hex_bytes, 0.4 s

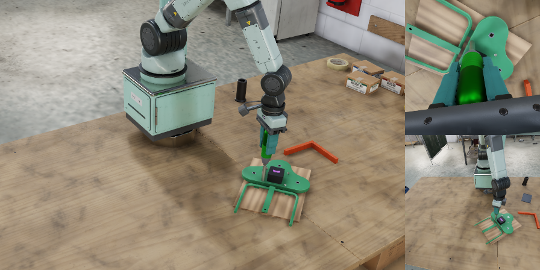R 240 826 1304, 1 100 1, -35 -1 94, 32. Camera 1736, 3 52 85, 100 -5 0

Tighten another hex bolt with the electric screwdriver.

7538BB666800800800FF4
